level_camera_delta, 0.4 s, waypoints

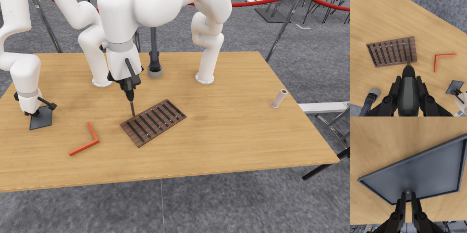R -673 722 603, -33 95 1, -3 0 -100, 11. L -149 441 519, 0 100 1, -85 1 -52, 30. Camera 1514, 4 77 64, 100 -6 0

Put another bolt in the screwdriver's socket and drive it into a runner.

R500502500500500500494 L500499500500500500470
